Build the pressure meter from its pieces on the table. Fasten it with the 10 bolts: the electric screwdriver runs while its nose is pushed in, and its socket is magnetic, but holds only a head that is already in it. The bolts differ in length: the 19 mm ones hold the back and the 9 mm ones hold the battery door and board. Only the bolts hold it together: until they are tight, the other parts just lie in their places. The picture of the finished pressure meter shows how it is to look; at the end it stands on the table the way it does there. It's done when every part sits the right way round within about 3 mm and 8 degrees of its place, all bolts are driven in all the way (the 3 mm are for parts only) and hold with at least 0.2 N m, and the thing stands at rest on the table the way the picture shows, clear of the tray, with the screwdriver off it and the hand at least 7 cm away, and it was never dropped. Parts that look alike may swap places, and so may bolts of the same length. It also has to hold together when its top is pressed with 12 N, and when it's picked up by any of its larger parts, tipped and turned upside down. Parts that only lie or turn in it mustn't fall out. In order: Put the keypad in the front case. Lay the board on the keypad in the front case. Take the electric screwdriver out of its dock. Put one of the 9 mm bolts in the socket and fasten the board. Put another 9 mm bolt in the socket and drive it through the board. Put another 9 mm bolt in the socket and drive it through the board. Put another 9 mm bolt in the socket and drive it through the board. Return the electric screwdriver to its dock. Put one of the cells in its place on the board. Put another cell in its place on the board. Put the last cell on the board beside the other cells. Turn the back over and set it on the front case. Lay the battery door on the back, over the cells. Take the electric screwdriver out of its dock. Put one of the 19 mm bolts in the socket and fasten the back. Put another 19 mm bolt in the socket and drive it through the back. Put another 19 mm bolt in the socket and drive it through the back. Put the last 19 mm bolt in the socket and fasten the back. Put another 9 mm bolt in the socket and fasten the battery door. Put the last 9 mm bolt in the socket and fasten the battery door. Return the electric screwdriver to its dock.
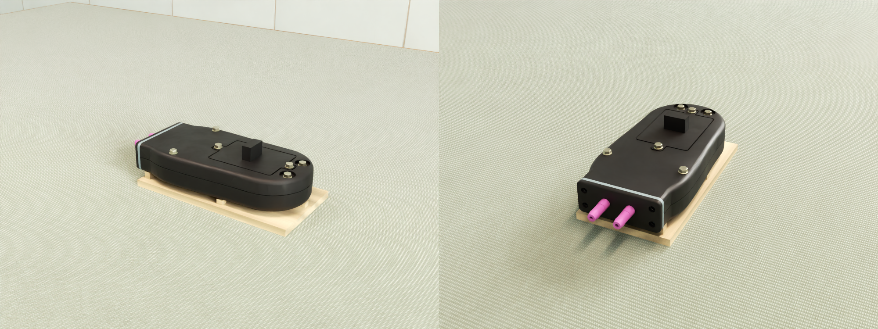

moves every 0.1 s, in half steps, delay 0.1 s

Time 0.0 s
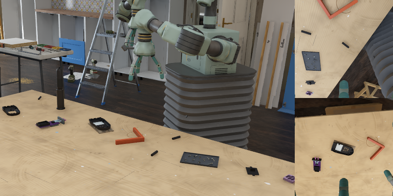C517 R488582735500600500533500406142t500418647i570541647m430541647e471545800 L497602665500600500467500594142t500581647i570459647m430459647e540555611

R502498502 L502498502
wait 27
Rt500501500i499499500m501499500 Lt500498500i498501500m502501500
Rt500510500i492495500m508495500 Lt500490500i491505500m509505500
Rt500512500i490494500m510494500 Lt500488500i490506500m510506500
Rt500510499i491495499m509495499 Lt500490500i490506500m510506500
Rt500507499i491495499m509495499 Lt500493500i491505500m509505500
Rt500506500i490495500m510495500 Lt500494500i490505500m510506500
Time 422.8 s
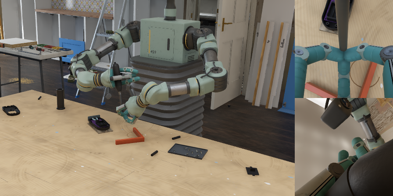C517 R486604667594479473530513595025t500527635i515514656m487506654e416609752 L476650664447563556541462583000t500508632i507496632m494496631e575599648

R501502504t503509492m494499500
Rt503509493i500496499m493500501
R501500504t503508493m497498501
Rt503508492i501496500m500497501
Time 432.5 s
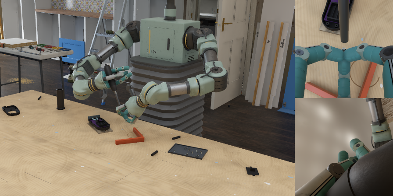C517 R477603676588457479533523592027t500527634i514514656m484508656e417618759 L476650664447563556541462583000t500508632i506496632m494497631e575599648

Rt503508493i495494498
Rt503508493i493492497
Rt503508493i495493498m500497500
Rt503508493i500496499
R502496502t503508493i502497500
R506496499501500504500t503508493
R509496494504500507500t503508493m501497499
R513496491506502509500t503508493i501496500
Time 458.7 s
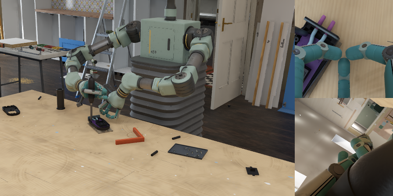C517 R449631685569504428572502569026t500526636i514514656m484508656e401610795 L450665708446580525508476597007t500512633i510494633m490494632e541609657

Rt503510491i502495500m502497499
Rt503509492i500494499
Rt503509492i498492499m503497499
R499524504t503509493
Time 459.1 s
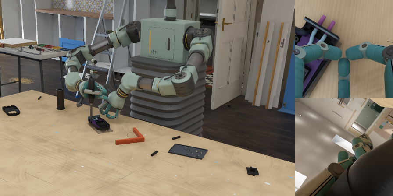C517 R449632685569504427573501569027t500527634i514514656m485507655e401610795 L450665708446580525508476597007t500512633i510494633m490494632e541609657

Rt503509493i498492498
Rt503509492i500493499
Rt503510491i499492498
Rt503510491i501493499
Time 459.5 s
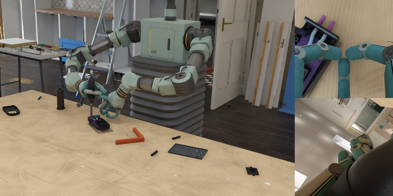C517 R449632685569504427573501569024t500526636i512513656m485508655e401610795 L450665708446580525508476597007t500512633i510494633m490494632e541609657

Rt503510491i502493499
Rt503509492i502494498
Rt503510492
Rt503509493i503494498m501497499
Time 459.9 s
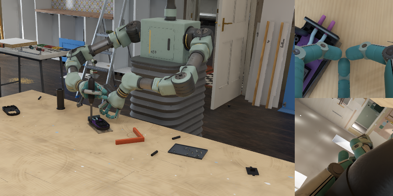C517 R449632685569504427573501569023t500527635i511511654m485508655e401610795 L450665708446580525508476597007t500512633i510494633m490494632e541609657

R501522504t503509492i503494498
Rt503510491i503495498
Rt503510491i503496499
Rt503509492i505498501m501497499
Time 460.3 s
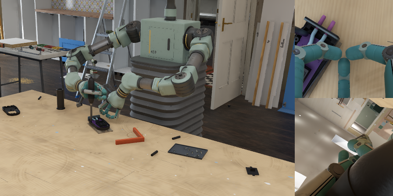C517 R449632685569504428572502569022t500527635i511509652m486508655e401610795 L450665708446580525508476597007t500512633i510494633m490494632e541609657

Rt503509492i503498501
Rt503508493i504499502m500497500
Rt503508493i501497501
Rt503508493i501497501
Rt503508493i500497500
Rt503508493i498496500
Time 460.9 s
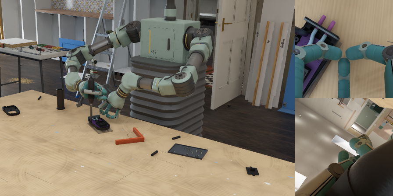C517 R449632685569504427573502569025t500527635i513511654m485508655e401610795 L450665708446580525508476597007t500512633i510494633m490494632e541609657

Rt503508493
R504516499499500494500t503508493i499497500m500497500
R506510491506500497500t503508493i499496500
R508512478514500499500t503508493
R512518467523500502500t503508493i499496500
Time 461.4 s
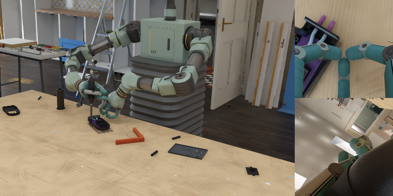C517 R449632683569507428572500569026t500527635i513512655m484509656e401608793 L450665708446581525508476597007t500512633i510494633m490494632e541609657

R512522459529500502500t503509493i500497500
R515526454534500506500t503509493
R515528454536502505500t503510491
R515528454538502507500t503510491i498495499
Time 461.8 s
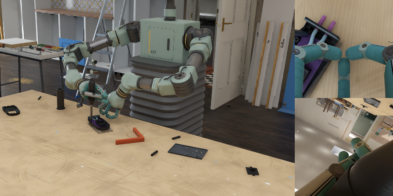C517 R451636676568524431573489568026t500525636i514513656m484509656e399600784 L450665708446581525508476597007t500512633i510494633m490494632e541609657

R516530456538502507500t503510491
R514532457536500507500t503509492
R513528465532500506500t503509492i498496500
R509520476524502506500t503509492
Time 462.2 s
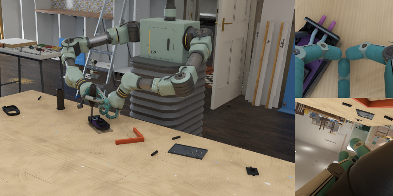C517 R452641670567538436573480565027t500527635i514513656m484509656e399590771 L450665708446581525508476597007t500512633i510494633m490494632e541609657

R507506484515502503500t503509493
R504496491t503508493i495495498m501495499
R505484493t503509492i493493498
R506474491t503510491i495494498m502495499
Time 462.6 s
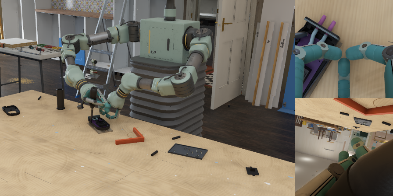C517 R453642668566543438574477563025t500526635i513513656m485508656e400586767 L450665708446581525508476597007t500512633i510494633m490494632e541609657

R506466489t503510492i499496499m501495499
R508462486t503509492i498495499
R506468491t503510491i499496499
Rt503510491i499496499
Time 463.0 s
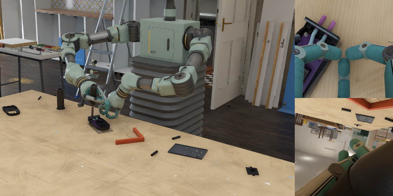C517 R453637666566543438574477563024t500527635i512512655m486508655e400584766 L450665708446581525508476597007t500512633i510494633m490494632e541609657

Rt503509492
Rt503509493
Rt503508493i499496500m499496499
Rt503509492i501496500
Rt503510491i500496500
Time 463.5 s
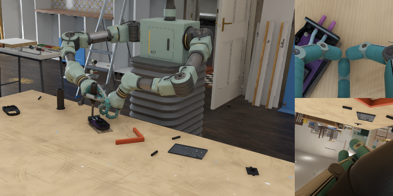C517 R454636666566542438574477563023t500527635i512512655m486507654e400583766 L450665708446581525508476597007t500512633i510494633m490494632e541609657

Rt503509492m498496500
Rt503509492i500496500
Rt503509492
Rt503509493
Rt503508493
Rt503510492m501496500
Rt503510491
Rt503510491m500496500
Rt503510491m500496499
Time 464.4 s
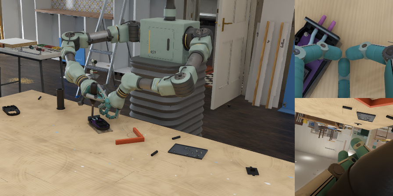C517 R453636666566542438574477563026t500526636i514513656m484508656e400583766 L450665708446581525508476597007t500512633i510494633m490494632e541609657

Rt503510492m501496499
Rt503510492m500496499
Rt503509492m500496500
Rt503510491
Rt503510491
Rt503509492
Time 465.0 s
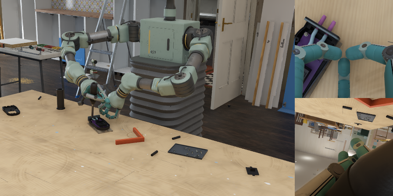C517 R453636666566542438574477563027t500526635i514513656m483509656e400583766 L450665708446581525508476597007t500512633i510494633m490494632e541609657

Rt503510492i499494499m504494498
Rt503509492
Rt503509492i498494498
Rt503510491m500496499
Rt503509492i499496499
Rt503509493m498497500
Rt503509493m499497500
Rt503510492
Rt503510491m499497500
Rt503511490
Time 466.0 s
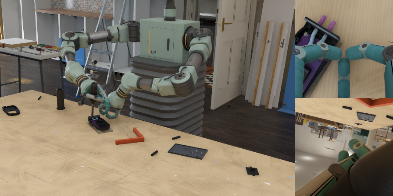C517 R453636666566542438574477563024t500526636i511511654m484509656e400583766 L450665708446581525508476597007t500512633i510494633m490494632e541609657

Rt503510490i501497500
Rt503510491
Rt503509493m500495499
Rt503508493
Rt503509493i500497501
Rt503509492
Rt503509492m500496500
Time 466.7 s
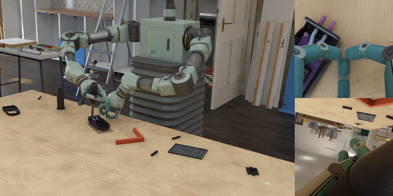C517 R453636666566542438574477563025t500525636i514514656m485508655e400583766 L450665708446581525508476597007t500512633i510494633m490494632e541609657

Rt503510491i496494499
Rt503509492i494493498m499496500
Rt503509492i494492498
Rt503509492
Rt503509493i498494498m500495499
Rt503508493m501495499
Rt503510491i500496499
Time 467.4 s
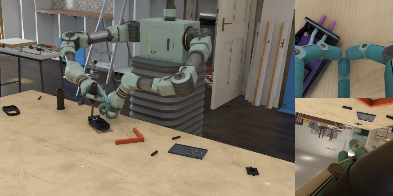C517 R453636666566542438574477563022t500525637i510511654m485508655e400583766 L450665708446581525508476597007t500512633i510494633m490494632e541609657

Rt503510491
Rt503509492i502497500
Rt503508493i502497500
Rt503508493
Rt503509493i502497501
Rt503509493
Rt503510491
Rt503510491m500496500
Rt503510491i500495499
Rt503510492i498494499m500496499
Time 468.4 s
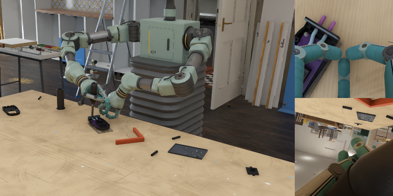C517 R453636666566542438574477563027t500526636i514513656m483509656e400583766 L450665708446581525508476597007t500512633i510494633m490494632e541609657

Rt503510492i499495499
Rt503510491i499495499
Rt503510491
Rt503510491
Rt503509492i499496500m500496499
Rt504509492
Rt503509493i500496500m499497500
Rt504508493
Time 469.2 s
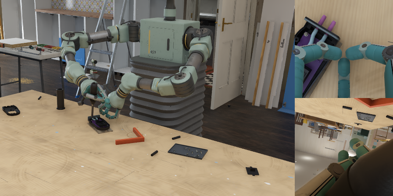C517 R453636666566542438574477563024t500526636i513512656m485508655e400583766 L450665708446581525508476597007t500512633i510494633m490494632e541609657

Rt503509492
Rt503509491m501495500
Rt504509492m501496500
Rt504509493m500496500
Rt504508493i499496499m499497500
Rt504509492
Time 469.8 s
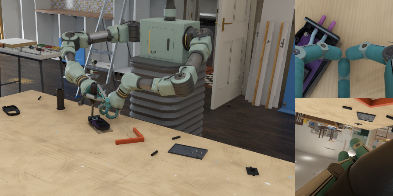C517 R453636666566542438574477563026t500527635i512512655m483510656e400583766 L450665708446581525508476597007t500512633i510494633m490494632e541609657

Rt503510491m501495499
Rt504509493m502494499
Rt504509493
Rt504510491m500495499
Rt503510491
Rt503510491i501497500
Rt504510492m502494498
Rt504509492m502494498
Rt504510491
Rt503510491m502494498
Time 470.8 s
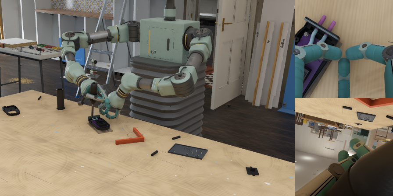C517 R453636666566542438574477563022t500527635i512512655m489505653e400583766 L450665708446581525508476597007t500512633i510494633m490494632e541609657

Rt504509492
Rt504508493
Rt504508493m500496500
Rt504508493
Rt504508493m499497500
Rt504508493m499497500
Rt504508493m498497500
Rt504508493i501497500m498498501
Rt504508493m498498501
Rt504508493m497498501 L504496501
Rt504508493m497498500 L514488497
Rt504509493m497498500 L529478490
